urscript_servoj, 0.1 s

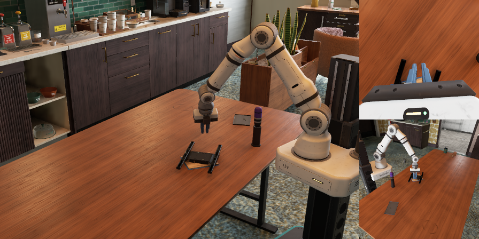R joints 63 31 115 -34 31 88, 234 -481 98, -20 -24 -95, -84 53 4, 12. Torso joints 460. Base. Camera 1498 866 930, -59 -71 -39, -77 64 0
servoj([1.0986, 0.5421, 1.9995, -0.5917, 0.5422, 1.5316])
rq_move(227)
set_torso([0.460])
set_base([0.000, 0.000, 0.0000])

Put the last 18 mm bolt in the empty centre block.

servoj([1.1644, 0.5649, 1.9510, -0.5356, 0.6163, 1.6350])
set_base([0.000, 0.000, -0.0002])
